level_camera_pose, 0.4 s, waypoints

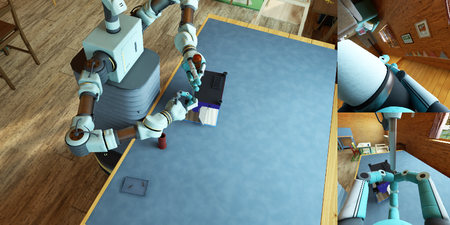R 112 929 801, 69 12 71, 58 49 -65, 0, tips 0 -8 132, 6 4 132, -6 4 132. L 120 757 728, 18 2 -98, 98 -1 18, 21, tips 0 -19 140, 15 -13 155, -15 -8 155. Base. Camera 2034, 1 79 61, 100 -1 0
R528732450569512571558549435000t500500500i500500500m500500500 L530689432518502402598499518021t500500500i500500500m500500500 B500500500

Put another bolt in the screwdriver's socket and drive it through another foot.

R527732452t500502499i495498497m503498497 L532689433530503405595499530029t506484487i502506501m500509498
